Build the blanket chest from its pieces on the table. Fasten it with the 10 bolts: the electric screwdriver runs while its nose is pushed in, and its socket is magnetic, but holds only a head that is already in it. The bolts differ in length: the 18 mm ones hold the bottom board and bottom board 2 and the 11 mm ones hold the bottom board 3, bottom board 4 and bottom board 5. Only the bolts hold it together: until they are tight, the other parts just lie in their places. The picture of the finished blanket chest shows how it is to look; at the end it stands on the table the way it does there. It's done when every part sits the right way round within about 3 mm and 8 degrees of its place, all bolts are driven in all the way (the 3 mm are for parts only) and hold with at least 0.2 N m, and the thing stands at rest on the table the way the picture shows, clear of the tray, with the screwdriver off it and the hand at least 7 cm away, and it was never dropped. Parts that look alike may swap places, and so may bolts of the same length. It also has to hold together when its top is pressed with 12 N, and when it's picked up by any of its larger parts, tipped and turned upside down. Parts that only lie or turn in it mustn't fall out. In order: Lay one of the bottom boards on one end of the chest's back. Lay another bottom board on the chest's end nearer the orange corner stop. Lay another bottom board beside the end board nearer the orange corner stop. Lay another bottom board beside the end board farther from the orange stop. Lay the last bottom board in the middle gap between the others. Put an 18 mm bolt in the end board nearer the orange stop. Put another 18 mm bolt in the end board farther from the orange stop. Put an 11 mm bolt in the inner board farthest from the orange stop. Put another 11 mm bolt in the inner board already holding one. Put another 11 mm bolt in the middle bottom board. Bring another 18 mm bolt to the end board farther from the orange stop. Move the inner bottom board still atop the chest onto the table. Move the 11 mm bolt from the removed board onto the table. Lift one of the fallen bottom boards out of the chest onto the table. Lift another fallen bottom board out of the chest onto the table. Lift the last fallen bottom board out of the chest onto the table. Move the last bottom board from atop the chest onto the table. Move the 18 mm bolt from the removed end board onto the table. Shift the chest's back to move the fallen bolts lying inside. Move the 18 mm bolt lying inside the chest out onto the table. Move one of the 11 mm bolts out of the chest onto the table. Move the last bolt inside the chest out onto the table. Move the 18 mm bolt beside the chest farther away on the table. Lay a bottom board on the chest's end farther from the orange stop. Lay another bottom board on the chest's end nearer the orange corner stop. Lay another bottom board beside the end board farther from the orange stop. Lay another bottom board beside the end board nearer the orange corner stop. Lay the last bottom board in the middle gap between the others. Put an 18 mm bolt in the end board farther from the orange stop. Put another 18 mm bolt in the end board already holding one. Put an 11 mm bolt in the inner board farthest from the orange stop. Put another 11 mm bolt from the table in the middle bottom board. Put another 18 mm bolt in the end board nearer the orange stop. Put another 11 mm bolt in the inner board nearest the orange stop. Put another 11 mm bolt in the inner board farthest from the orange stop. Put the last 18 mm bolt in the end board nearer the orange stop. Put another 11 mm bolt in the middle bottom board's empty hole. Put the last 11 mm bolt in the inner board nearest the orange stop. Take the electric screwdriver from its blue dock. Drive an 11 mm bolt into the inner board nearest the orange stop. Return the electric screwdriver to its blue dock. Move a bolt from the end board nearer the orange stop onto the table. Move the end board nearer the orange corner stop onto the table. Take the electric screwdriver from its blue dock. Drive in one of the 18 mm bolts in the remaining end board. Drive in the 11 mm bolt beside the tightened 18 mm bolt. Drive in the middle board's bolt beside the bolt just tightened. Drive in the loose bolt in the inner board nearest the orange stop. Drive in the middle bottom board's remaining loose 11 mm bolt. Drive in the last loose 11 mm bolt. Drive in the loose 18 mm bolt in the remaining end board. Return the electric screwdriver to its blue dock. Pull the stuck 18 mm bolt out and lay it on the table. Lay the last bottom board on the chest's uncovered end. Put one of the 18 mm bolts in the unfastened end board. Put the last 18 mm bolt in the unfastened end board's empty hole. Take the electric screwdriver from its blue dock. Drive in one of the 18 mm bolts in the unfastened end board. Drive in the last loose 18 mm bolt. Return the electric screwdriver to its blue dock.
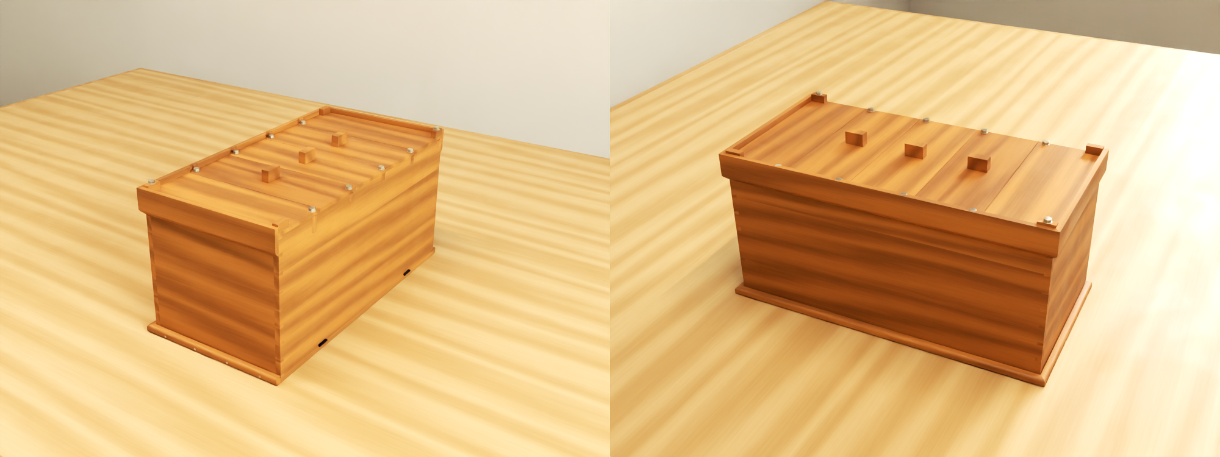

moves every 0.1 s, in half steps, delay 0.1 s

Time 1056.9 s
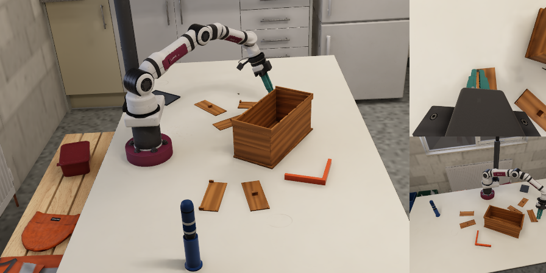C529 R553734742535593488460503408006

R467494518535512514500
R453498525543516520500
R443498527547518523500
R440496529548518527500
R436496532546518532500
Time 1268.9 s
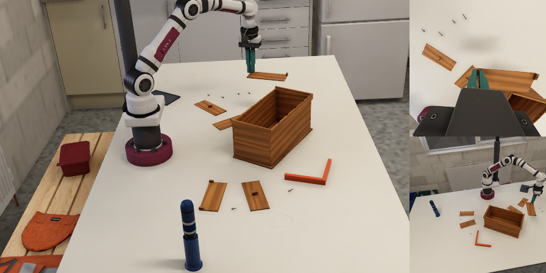C529 R533701727500600501592500461005

R555482407498518500500
R553500405498520500500
R549514411498520500500
R542526430498518498500
R533528450498514498500
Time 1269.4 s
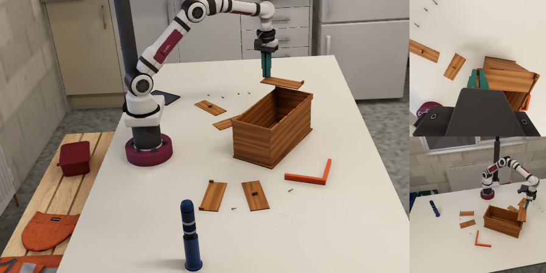C529 R546699704500600500585500447005

R520524471
R511514485500504500500
hold
hold
hold
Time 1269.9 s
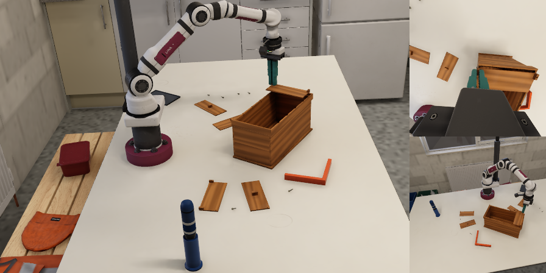C529 R550703699500600500582500442005

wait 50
R500502500
R500504500
R500508500
R500510500500500498500
R502512500
R504512500
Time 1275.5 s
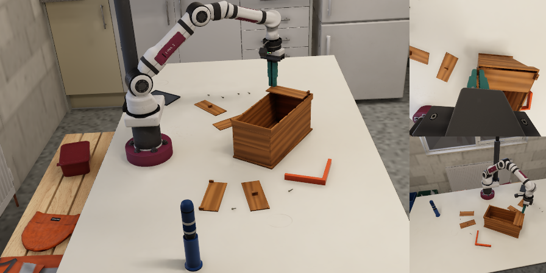C529 R549705699500600500582500442005

R506512502
R506508502
R504506502
R504504500
hold
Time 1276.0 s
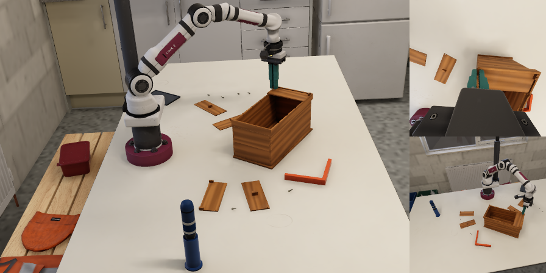C529 R551708699501600500582499442005

R502500500
R502500500
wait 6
R502500500500500500509
hold
R502500500500500500515
R502500500500500500506
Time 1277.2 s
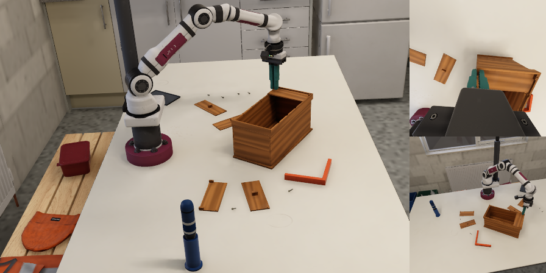C529 R551708699500600500582500442005

hold
hold
hold
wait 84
R500496500
R500490500
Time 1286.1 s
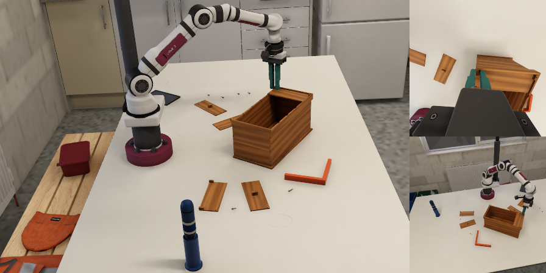C529 R551708699500600500582500442011

R500478498
R498468496500502500511
R489456485500510500500
R480446471500516500500
R465444452500524500500
